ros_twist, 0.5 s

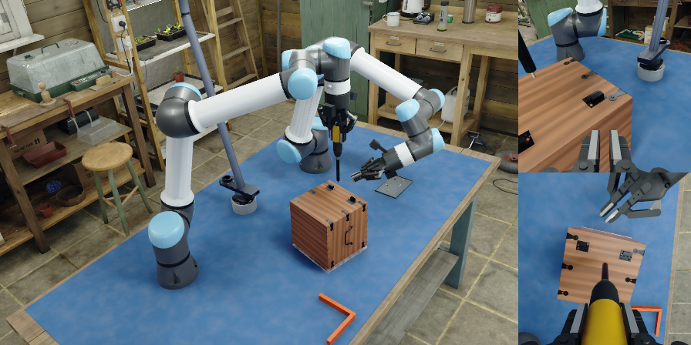R 431 34 448, -1 0 -100, 100 -1 -1, 29. L 448 138 237, -69 -59 -43, -61 79 -9, 8. Camera 1166 -1089 1183, -59 60 -54, 75 65 -10

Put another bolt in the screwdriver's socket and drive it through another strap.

right_twist: {linear: {x: 0.096, y: -0.097, z: -0.078}, angular: {x: -0.03, y: 0.01, z: 0.00}}
right_gripper: {position: 0.020}
left_twist: {linear: {x: -0.013, y: 0.214, z: -0.100}, angular: {x: 0.22, y: -0.68, z: -0.23}}
left_gripper: {position: 0.009}
